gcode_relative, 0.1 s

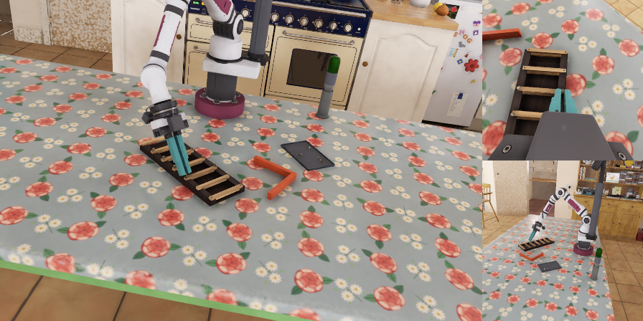R 478 -6 39, 33 44 -83, 77 -64 -3, 6. Camera 1395 191 644, -86 -6 -51, -13 98 12

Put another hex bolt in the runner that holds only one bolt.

G91 G1 X-0.8 Y-0.7 Z-1.1 A0.0 B0.0 C0.0 S5.1
